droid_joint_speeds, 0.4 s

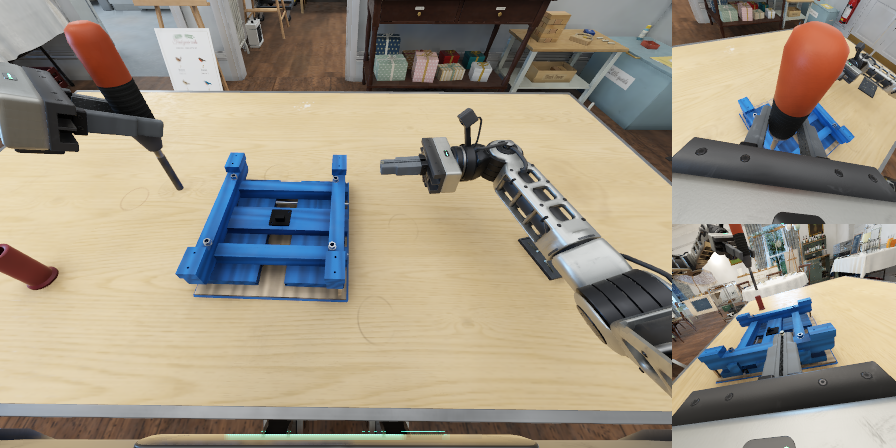R joints 37 29 -29 68 -56 77 -85, 510 -97 131, 1 100 -8, 100 -1 -1, 2. L joints 136 94 -126 127 -73 42 -14, 426 248 276, 60 -60 -52, -70 -71 1, 36. Torso joints 353. Base. Head 0 52. Camera 115 0 459, 61 0 -79, 0 -100 0

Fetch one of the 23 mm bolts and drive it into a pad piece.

[0.01, -0.03, 0.00, -0.02, 0.01, 0.00, -0.04, 1.00, -0.23, -0.85, 0.04, -0.02, -0.31, -0.58, 0.69, 0.76, 0.000, 0.000, 0.000, 0.000, 0.00, 0.00]
